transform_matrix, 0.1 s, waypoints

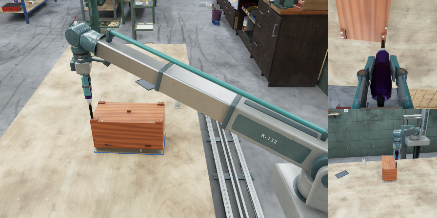R 822 -436 322, 0 -2 -100, -7 100 -2, 28. Base. Camera 537 599 899, -2 -84 -55, -100 2 0
matrix: -0.998 -0.065 0.004 0.822 -0.065 0.998 -0.019 -0.436 -0.003 -0.019 -1.000 0.322; gripper: 0.028
base: 0.000 0.000 0.000

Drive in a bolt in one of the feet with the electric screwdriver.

matrix: -0.998 -0.060 0.003 0.822 -0.060 0.998 -0.015 -0.436 -0.002 -0.015 -1.000 0.317; gripper: 0.000
base: 0.000 -0.001 -0.001
